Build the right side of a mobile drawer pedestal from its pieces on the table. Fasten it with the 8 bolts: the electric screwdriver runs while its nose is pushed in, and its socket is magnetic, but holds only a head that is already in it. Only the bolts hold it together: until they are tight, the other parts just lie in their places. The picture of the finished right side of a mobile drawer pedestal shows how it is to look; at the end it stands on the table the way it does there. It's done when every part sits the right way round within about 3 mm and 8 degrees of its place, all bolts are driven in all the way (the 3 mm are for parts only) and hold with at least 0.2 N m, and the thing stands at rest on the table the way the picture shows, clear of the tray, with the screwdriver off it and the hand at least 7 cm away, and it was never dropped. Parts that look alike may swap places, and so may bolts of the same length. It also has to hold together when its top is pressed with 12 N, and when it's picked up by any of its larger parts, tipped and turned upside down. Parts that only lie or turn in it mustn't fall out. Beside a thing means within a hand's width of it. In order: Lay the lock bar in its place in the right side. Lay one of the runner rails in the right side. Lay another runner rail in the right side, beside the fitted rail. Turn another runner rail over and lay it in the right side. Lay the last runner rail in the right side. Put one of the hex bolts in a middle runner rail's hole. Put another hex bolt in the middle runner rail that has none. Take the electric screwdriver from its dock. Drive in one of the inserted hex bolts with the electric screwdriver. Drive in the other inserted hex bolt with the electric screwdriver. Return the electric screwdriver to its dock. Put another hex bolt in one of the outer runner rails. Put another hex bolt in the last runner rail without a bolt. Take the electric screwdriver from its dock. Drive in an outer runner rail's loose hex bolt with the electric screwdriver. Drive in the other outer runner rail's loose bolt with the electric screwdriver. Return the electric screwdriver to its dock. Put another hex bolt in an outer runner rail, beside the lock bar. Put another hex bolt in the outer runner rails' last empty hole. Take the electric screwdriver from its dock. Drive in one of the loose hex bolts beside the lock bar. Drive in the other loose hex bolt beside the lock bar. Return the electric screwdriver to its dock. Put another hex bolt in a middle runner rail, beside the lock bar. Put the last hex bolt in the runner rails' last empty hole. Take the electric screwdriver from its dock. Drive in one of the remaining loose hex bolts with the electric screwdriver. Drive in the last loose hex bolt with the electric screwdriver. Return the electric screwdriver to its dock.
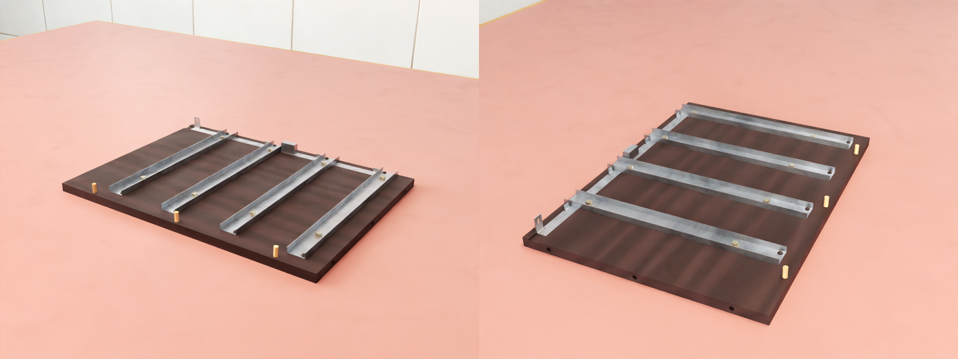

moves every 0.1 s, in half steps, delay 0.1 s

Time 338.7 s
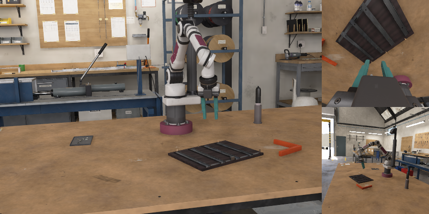C511 R545581594509596527405500533035

R429508480501548513500
R428508482501548513495
R427508484501546513500
R426510485501546513500
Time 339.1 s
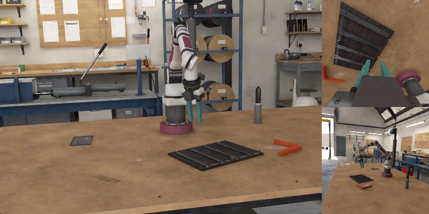C511 R529583589510596525424491565030

R428512488501548513500
R428512493501548513500
R427512494501548513503
R427512496502548511497
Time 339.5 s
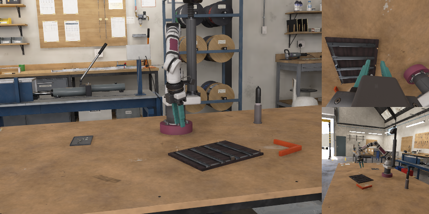C511 R510585587510597522458484589030

R425510500502546511500
R426510504502546511493
R425510506502548511500
R424512508504548512500
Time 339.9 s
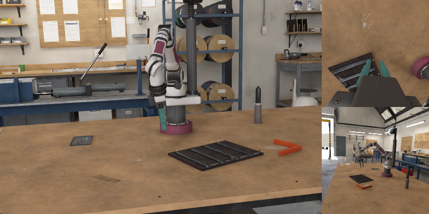C511 R494588588511597521495480598026

R426512511504548512500
R425510513502548511500
R424510515502548511500
R424510515503548510496
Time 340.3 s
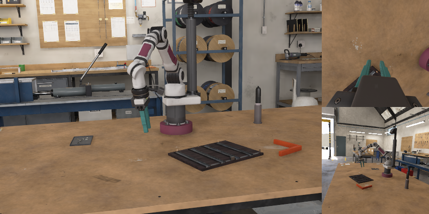C511 R480590590511598519528478594026

R423510518503548510500
R423510523505548510495
R426514526505548510500
R428514529503548510500
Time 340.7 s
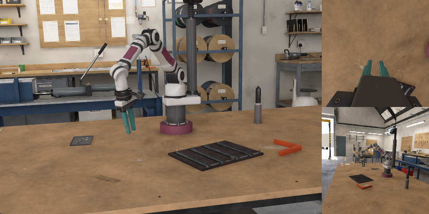C511 R463592595512598518561479576021

R427514530503548510500
R426514532505548510500
R425512534505548510503
R425514536503548510497
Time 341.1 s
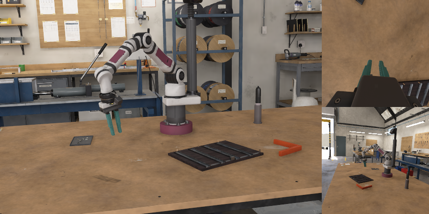C511 R445595602512598516588482543021

R427514541503548510500
R429512546505548508493
R431512549505548508500
R431512549504548508500
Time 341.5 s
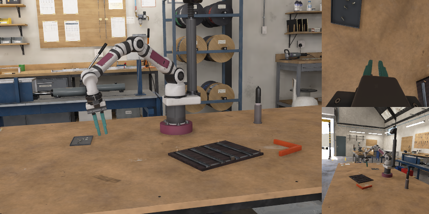C511 R432598611513598515598486512017

R433512554504548508500
R433514559505548508497
R435514561505548508507
R437516562504548506500
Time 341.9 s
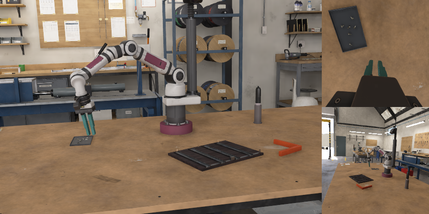C511 R417601622513598513596491475014

R438516564504548506500
R440516569506548507500
R443516573506548507500
R444516575505548508497
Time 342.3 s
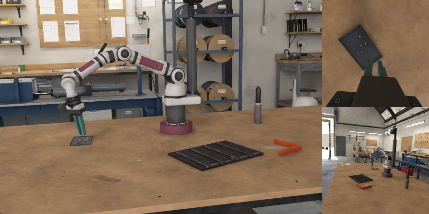C511 R404604637514598511580495441014

R452518572504544506500
R459522566505538504507
R471526543505526504500
R487530517
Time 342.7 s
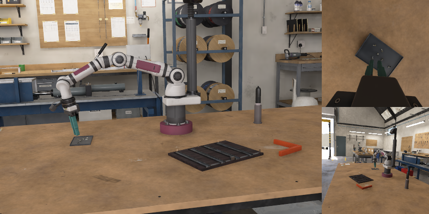C511 R393610652515598510557500418011

R497522503
R497508501499500502500
R498500499
hold
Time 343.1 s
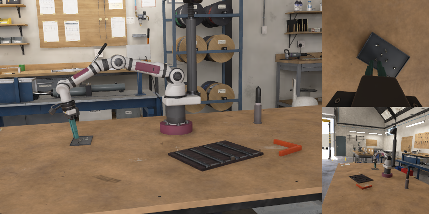C511 R393613652514599510556500417011

hold
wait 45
R500504500500508500500
R500506500500516500500
R500508500500512500500
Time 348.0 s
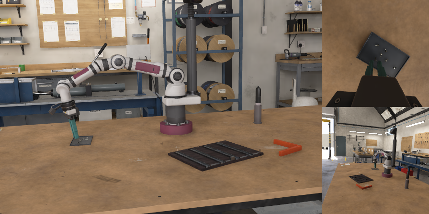C511 R393613652514599510554500416011

R500510500
R500510500
R500506500
R500504500
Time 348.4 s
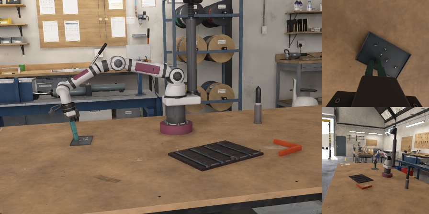C511 R393615652515599509549500413011

R500502500500500500489
hold
hold
hold
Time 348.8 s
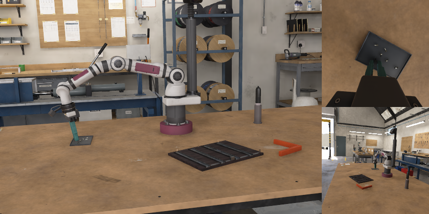C511 R393615652515599509549501413006

R500502500
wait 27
R500492500
R500478500
R507466492501496498500
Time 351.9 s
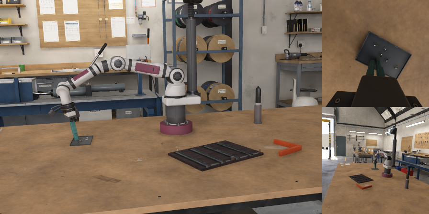C511 R393614652515599509549500413006

R517462478500490496500
R532468461501482492500
R547480443500474489500
R556488435499468487500
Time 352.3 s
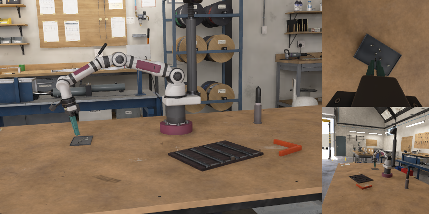C511 R398607646517598511558499419006

R560490435497466486500
R562492436497466484500
R563494438497466484500
R565494441495466483500
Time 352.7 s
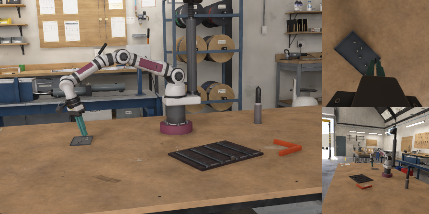C511 R409605634522596514575493434006

R566492443495466483500
R569494447495466483500
R570494449494466483500
R569494453494468483500
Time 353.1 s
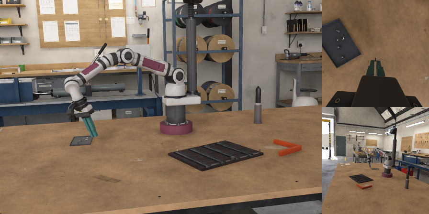C511 R424603622529594519588482456006

R568494455494468483500
R569496457492468482500
R570496460492468482500
R571496464492468480500
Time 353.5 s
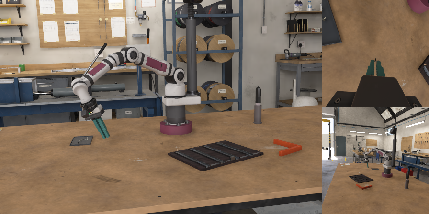C511 R439602613535591523593470480006

R572496467491470479500
R571496469490470481500
R571496471490470481500
R572496473489470479500
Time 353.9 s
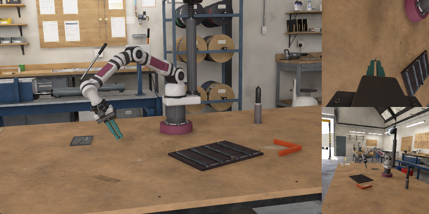C511 R456601605541587527589455508006

R573498476489470479500
R570498479489472479500
R569498481489472479500
R570498483488472481500
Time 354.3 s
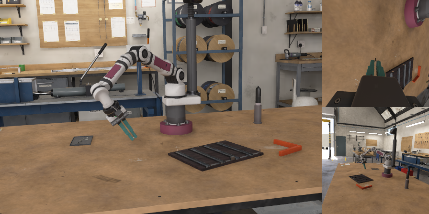C511 R470600601547583530579445528006

R571498486487472478500
R571498488487472478500
R570500490487474478500
R569500492485474477500
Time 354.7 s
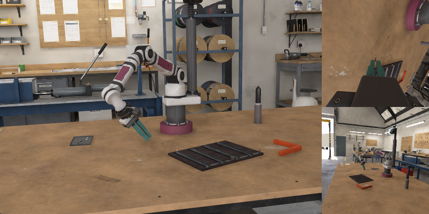C511 R488600598553578534559437551006

R569500493485474477500
R568500495485476477500
R569502498485476477500
R566502499483476477500
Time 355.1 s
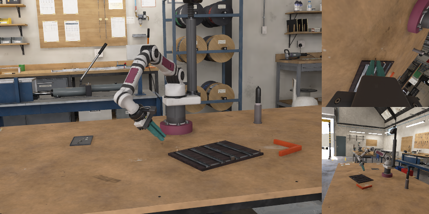C511 R501600597558573537539436566006

R568502502483476477500
R567502504483476477500
R566502505483478477500
R566502507481478476500
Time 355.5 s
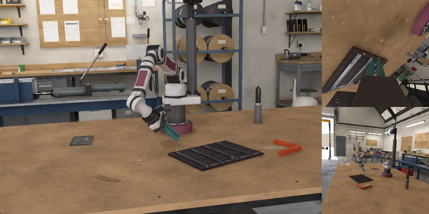C511 R516600597563567539514440579006

R566502507481478476500
R565504509482478474500
R562504510482480474500
R561504514481482476500
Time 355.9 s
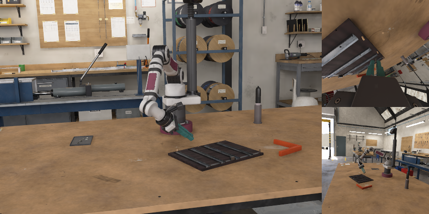C511 R532601600568560543487453587006

R563504515481480476500
R562506517479480475500
R561506519480482473500
R561506520480484473500
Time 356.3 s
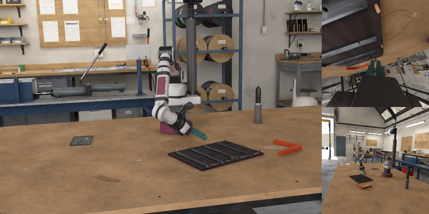C511 R544602603571554545468468589006

R561506520479484475500
R556508521479484475500
R550510521481486476500
R535514515487492482500
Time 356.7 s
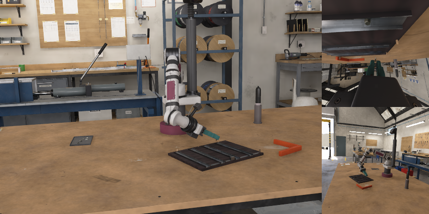C511 R557604607575547547452489587006

R521520508493496491500
R509520503495498496500
R504516501
R500510500
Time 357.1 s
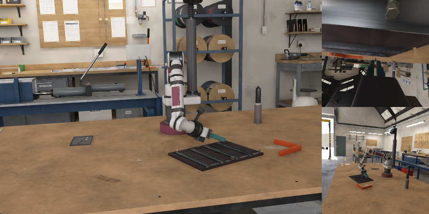C511 R563608610577543547448500585006

hold
hold
hold
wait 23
R500502500497500501500
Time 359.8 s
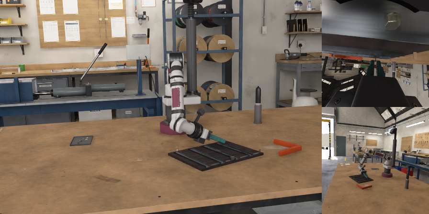C511 R563609610577543547448500585006

R500504500495500502500
R500504500
R500504500
R500504500
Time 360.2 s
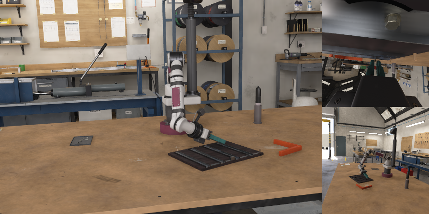C511 R563610610576545546448501585006

R500504500
R500504500
R500504500
hold
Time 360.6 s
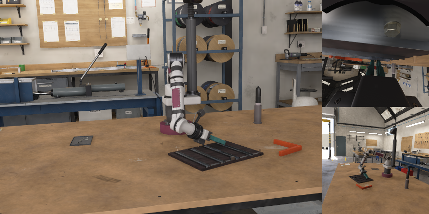C511 R563611610576545546448501585006

hold
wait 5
R500502500504500501500
hold
R500502500
